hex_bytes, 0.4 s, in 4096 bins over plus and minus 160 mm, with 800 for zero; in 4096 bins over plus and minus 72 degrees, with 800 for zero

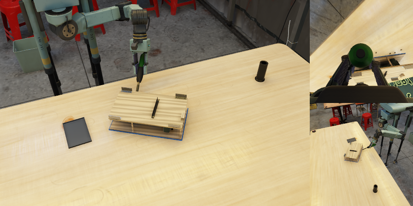R -91 864 1158, -1 92 -38, 95 -11 -30, 30. Base. Camera 1713, -2 68 73, 100 3 0

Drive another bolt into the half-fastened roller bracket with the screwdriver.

7F57ED8217828068C6FCC800800800
